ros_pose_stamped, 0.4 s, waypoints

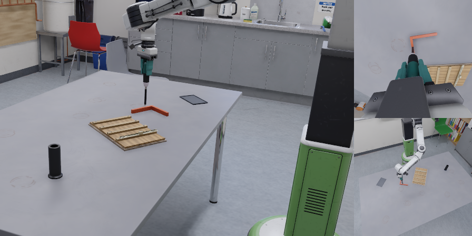R 767 -386 202, 0 0 -100, -90 43 0, 30. Base. Camera -21 1425 682, 30 -89 -34, -94 -34 7
pose: {position: {x: 0.7667, y: -0.3859, z: 0.2017}, orientation: {x: 0.533, y: -0.846, z: 0.001, w: 0.000}}
gripper: {position: 0.0304}
base: {forward: 0.0000, left: 0.0000, turn_left: 0.000}

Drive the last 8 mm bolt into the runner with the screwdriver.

pose: {position: {x: 0.7690, y: -0.3866, z: 0.2018}, orientation: {x: 0.533, y: -0.846, z: 0.001, w: 0.001}}
gripper: {position: 0.0000}
